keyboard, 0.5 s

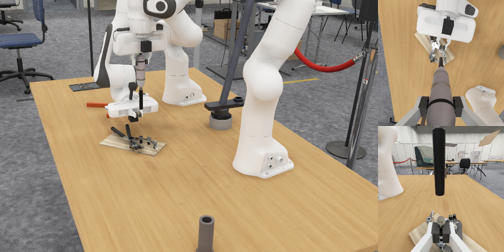R -175 647 1550, 41 2 -91, -91 1 -41, 4. L -159 425 1517, 0 100 0, 83 0 56, 33. Camera 1522, 1 41 91, 100 -4 0

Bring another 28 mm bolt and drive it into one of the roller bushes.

R> d8 f2 s20 x3 L> x33
